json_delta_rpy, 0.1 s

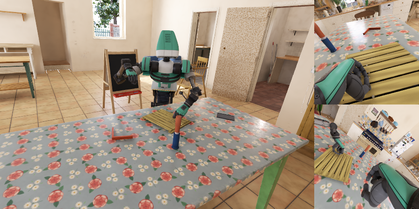R 552 -240 1009, 21 14 -97, 79 55 25, 1, tips 18 35 106, 18 59 108, 6 44 74, -10 40 66, -21 39 59. L 647 104 789, -23 -33 -92, -85 52 2, 0, tips 18 -41 105, 19 -54 107, 6 -44 63, -10 -43 56, -22 -42 51. Base. Camera 1931 0 1424, -92 -3 -38, -6 100 6

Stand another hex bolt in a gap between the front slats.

{"left": {"position": {"x": 3.3, "y": -7.9, "z": -0.3}, "rotation": {"roll": -0.2, "pitch": -0.1, "yaw": -2.4}}}
